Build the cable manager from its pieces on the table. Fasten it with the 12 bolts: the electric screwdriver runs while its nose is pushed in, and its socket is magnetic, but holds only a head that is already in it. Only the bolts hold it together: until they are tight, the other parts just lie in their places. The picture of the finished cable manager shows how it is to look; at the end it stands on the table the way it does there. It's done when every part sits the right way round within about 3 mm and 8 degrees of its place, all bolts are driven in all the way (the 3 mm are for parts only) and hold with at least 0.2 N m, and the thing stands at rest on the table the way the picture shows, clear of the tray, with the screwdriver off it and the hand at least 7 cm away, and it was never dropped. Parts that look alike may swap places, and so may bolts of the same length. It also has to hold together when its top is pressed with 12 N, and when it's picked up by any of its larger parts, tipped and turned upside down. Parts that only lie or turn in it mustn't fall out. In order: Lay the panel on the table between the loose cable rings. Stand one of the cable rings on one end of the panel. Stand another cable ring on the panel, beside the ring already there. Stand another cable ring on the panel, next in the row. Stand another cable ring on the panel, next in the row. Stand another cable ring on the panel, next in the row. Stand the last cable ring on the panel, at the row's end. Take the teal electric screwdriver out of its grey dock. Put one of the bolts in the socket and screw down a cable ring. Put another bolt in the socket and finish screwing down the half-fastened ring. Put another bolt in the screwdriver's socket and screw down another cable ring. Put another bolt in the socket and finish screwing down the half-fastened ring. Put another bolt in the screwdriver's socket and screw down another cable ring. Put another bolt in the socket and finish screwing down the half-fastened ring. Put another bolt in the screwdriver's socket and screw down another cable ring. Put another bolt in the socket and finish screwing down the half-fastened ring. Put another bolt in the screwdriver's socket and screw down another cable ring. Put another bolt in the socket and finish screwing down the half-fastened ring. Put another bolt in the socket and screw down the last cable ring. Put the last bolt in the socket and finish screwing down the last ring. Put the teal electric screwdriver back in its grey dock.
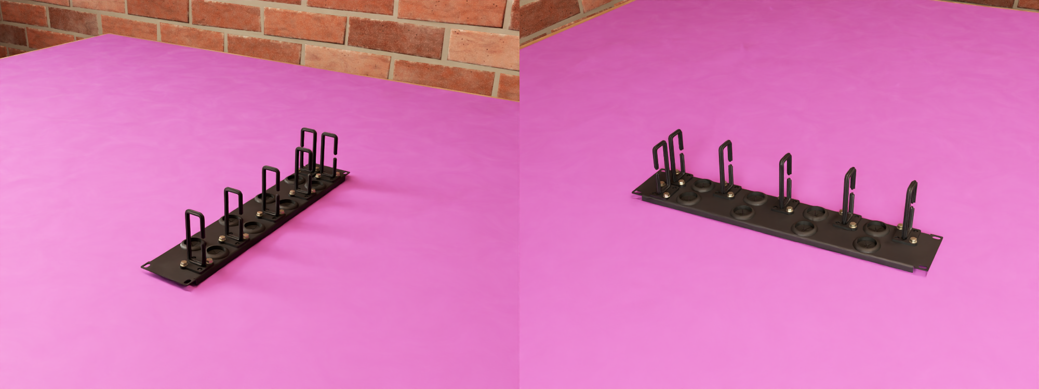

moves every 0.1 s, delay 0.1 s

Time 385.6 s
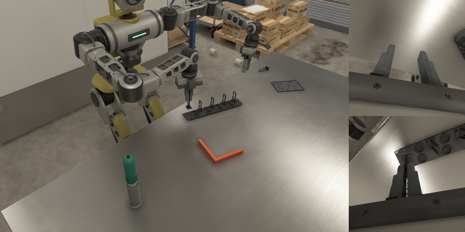C538 R521685513501600501595499533004e466636463 L600685582493598484455483412042e553621641

R501516502499494501500 L540509539508474494505
R500511502 L539509540507473494500
R500506500 L537510539506474493497
L536511538506474492500
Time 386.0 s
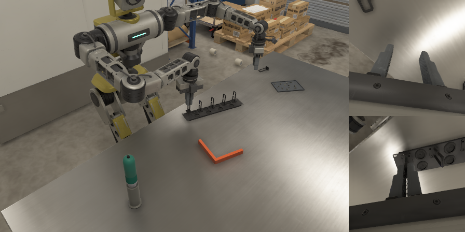C538 R521691514500600500592500540004e467638465 L617689599505600494493495400045e554621640

R500500500 L536512538505474492500
L535510535504476492500e508502489
Re500503501 L528507526503482493500
L519504516501489494500e505501493
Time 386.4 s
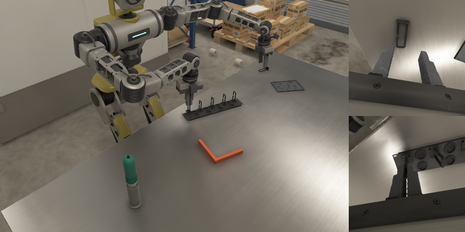C538 R521690513500600500592500540004e467638465 L632693615516599505529500404044e557623636

L509502507501495497500
hold
hold
L500500500
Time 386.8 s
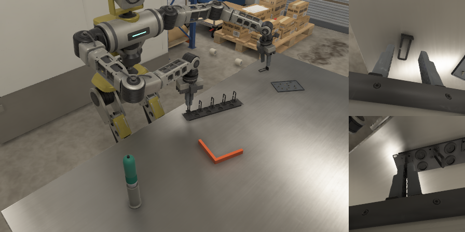C538 R521691513500600500592500540004e467638466 L636694618519598508536500407044e558623634

hold
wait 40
L500502500500500500503
R500501500 L500506500
R500503500 L501511501500500500497
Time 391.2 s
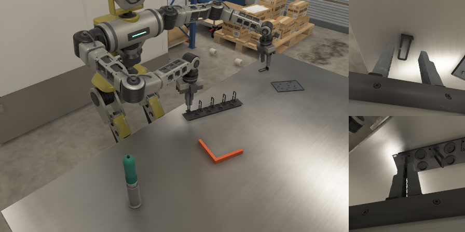C538 R521691513500600500592500540004e467638466 L636694618519598508536500407044e558623634

R500504500 L501516501
R501504499 L502518502
R501503500 L502515501
R500503501 L502511502
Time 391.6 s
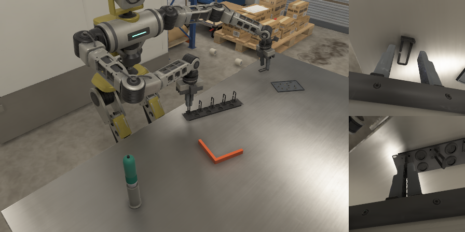C538 R521692513500600500592500540004e467639466 L636701619519598508536500407041e559625632

R500503501 L501508502
R500503500 L501505501
R500502500
hold
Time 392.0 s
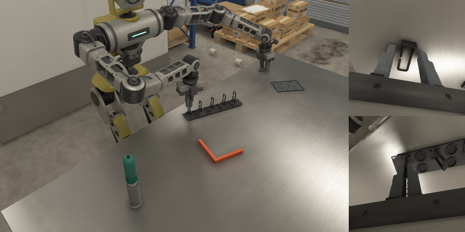C538 R521693513500600500592500540004e467639466 L637704619519598508536500407041e560627630

L500500500500500500460
R500501500
hold
hold
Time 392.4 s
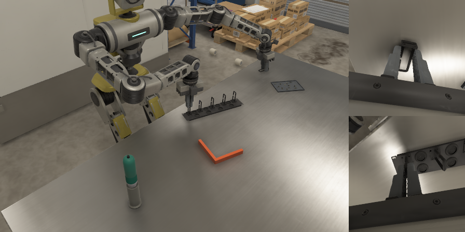C538 R521693514500600500592500540004e467639466 L637704619519598508536500407022e560627630

hold
hold
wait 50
R500500500500500500514 L500499500
R500500500500500500508 L500495500
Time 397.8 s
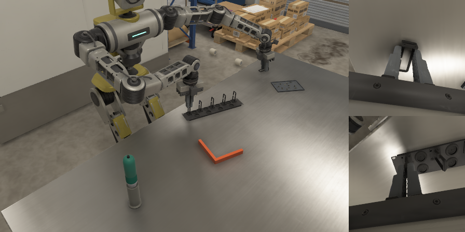C538 R521694514500600500592500540006e467639466 L637704619519598508536500407021e560627630

L499490500
R500500501500500500504 L493484493499499501500
L484481484497498502500
R500498500 L474484474496498504500
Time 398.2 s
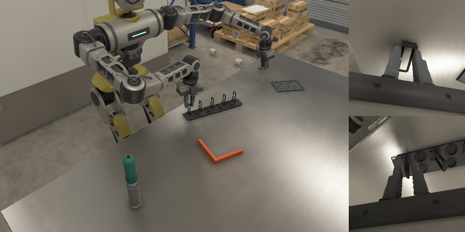C538 R521694514500600500592500540018e467639466 L635699617518598507537499407021e559625632

R499494499 L466489465495497506500
R498485498501500499500 L463492461494497507500
R498477496502499497500 L463493461494497507500
R495472489506496493505 L461493462494497507500
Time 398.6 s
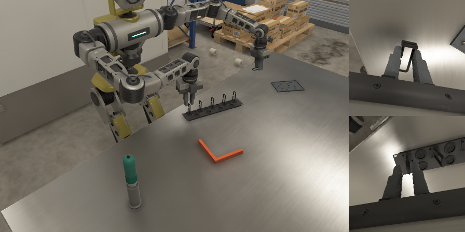C538 R521689513501600501592499540018e467638465 L620694602511599500541495409021e555622638

R492471483511493488500 L460492463494497507500
R488470477513491484500 L460491463494497507500
R486470475514490482503 L462491462494496508500
R486468474514490481500 L464492462495496508500
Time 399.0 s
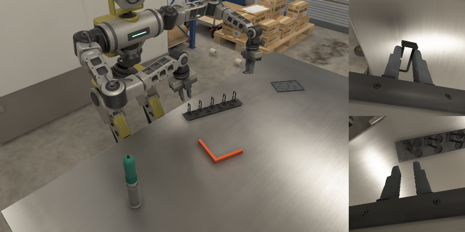C538 R517676505520596518584474548026e453636454 L603690586501600491546492411021e553620641

R486466474514491481503 L464494461495497507500
R487467474513491480500 L463493461495497507500
R488468475512492480500 L462491461495497507500
R489475479509494484500 L462490462495497507500
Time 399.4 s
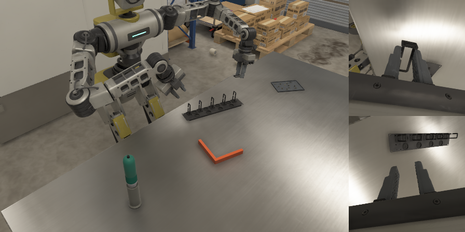C538 R511661494543581540564441550029e427638445 L587687569491598484551491415021e555621639

R491483485506496489500 L462489462494497508500
R496492492503498495500 L463488462495497508500
R499498497501499499500 L463487462495497508500e510501485
L463489462495497507500
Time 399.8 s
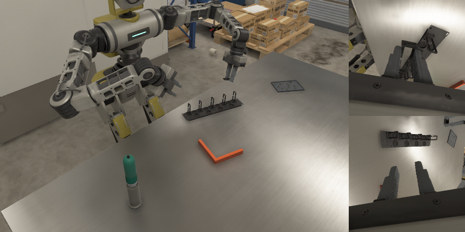C538 R507655488551571549552429548029e413639444 L570682552481595476556491418021e558623634

R500501500500500500500 L463490462495497507500
L463491462496498508500
L464491462496498508500e512505475
L463491461495497507500
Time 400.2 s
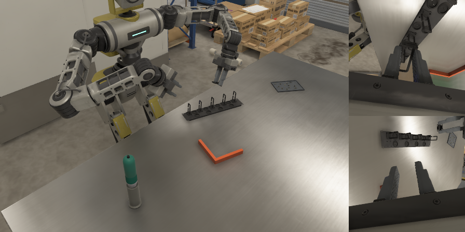C538 R507655488551571549552429548029e413639445 L554678535472591469561492421021e563625626

L462490461495497507500
L463490462496497508500
L464490462496497508500
L464490463496498508500
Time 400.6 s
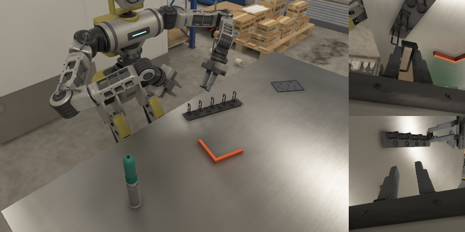C538 R507655488551571549552429548029e413639444 L537673518463585462565495424021e567628613

L464490463496498508500e505504465
L464489463496497508500
L466489464496497508500
L473491471497498506500
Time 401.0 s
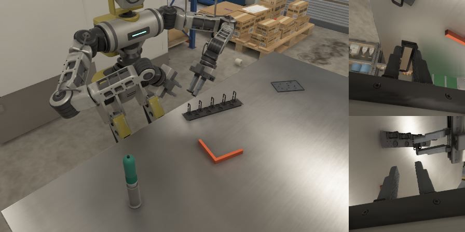C538 R507655488551571549552429548029e413639444 L521669502455578456568499427021e569630596

L481495481498499504500
L490497490
hold
L500500500499500500500
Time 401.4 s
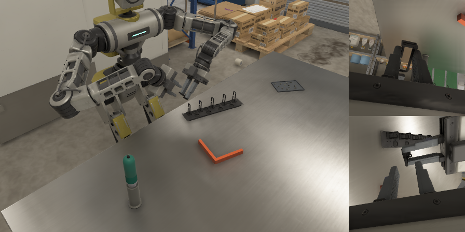C538 R507655488551571549552429548029e413639444 L514667495452574454569501428021e569632587

hold
hold
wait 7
R500500500500500500496
R501502501
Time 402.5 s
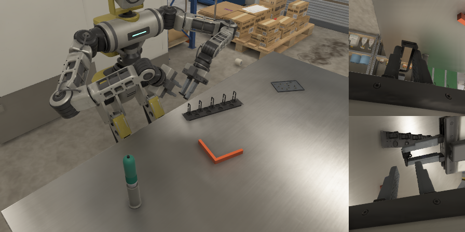C538 R507655488551571549552429548029e413639444 L514667495452574453569500428021e569632587

R503505503500500500495
R506509506
R508512509500501500500
R508512509
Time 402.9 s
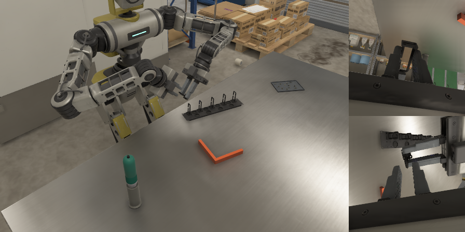C538 R509657489551571549552429548020e414640445 L514667495452574453569500428021e569632587

R507510507
R505507504
R503504502
R502502501
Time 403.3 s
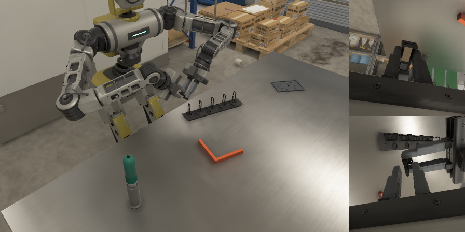C538 R512662492551571548553429548020e417642446 L514667495452574453569500428021e569632587

R501501501
hold
hold
R500500500500500500480
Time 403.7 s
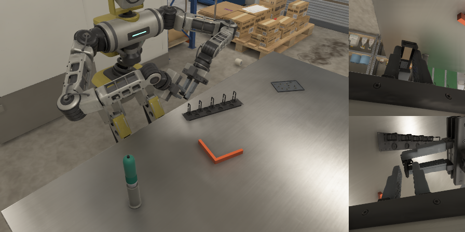C538 R512662493551571548553429547020e418643446 L514667495452574453569500428021e569632587

hold
hold
hold
hold
hold
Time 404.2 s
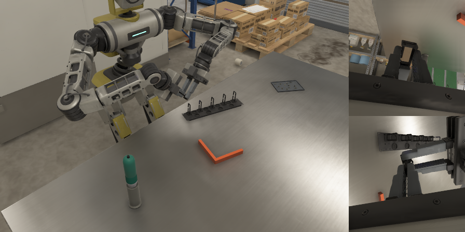C538 R512662493551571548553430547004e418643446 L514667495452574453570500428021e569632587

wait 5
L500500500500500500518
hold
hold
hold
hold
